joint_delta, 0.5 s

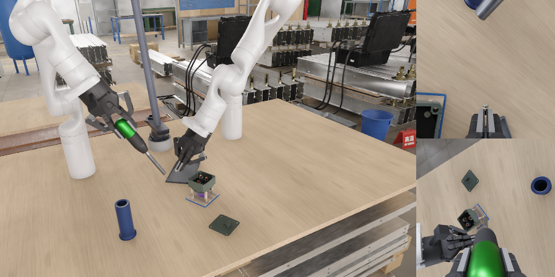R joints 8 4 13 114 -35 61 7, 408 -205 290, 14 48 -87, -22 -84 -50, 32. L joints 0 45 -48 112 7 23 12, 366 -41 107, -13 -51 -85, -77 -49 41, 2. Camera 1184 -330 605, -82 39 -43, 45 89 -3

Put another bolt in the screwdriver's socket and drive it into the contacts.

R500500500499500502500468 L386666347433677527769498
